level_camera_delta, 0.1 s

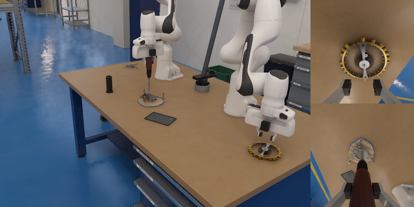R -28 470 1670, 3 100 -5, 83 0 56, 35. L 493 629 1103, 0 100 0, 76 0 -65, 40. Camera 713, 1 40 92, 100 -2 0

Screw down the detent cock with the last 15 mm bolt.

R500502500500500500465
